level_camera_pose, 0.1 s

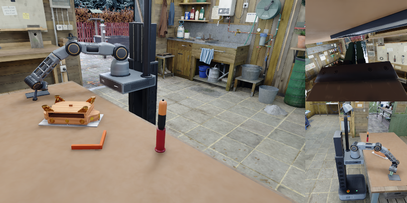R -783 506 1412, -12 52 85, -99 -2 -13, 6. Base. Camera 549, 1 39 92, 100 -3 0
R304627603488552585401498487006 B500500500

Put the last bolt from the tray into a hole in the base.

R311622597491558581400494493000
